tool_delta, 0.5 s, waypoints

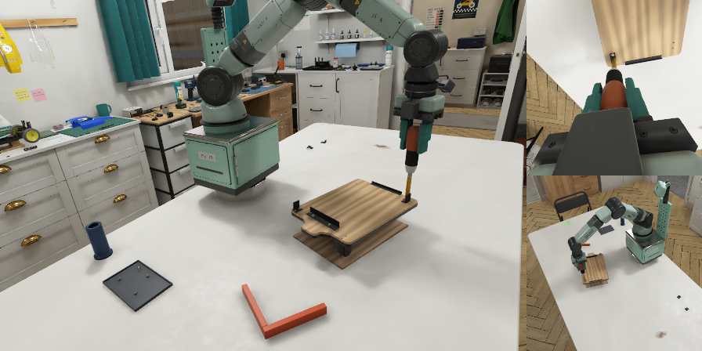R 346 284 741, 0 100 1, -59 -1 81, 34. Camera 517, -3 41 91, 100 8 0

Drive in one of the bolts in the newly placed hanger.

R499501496500500500490
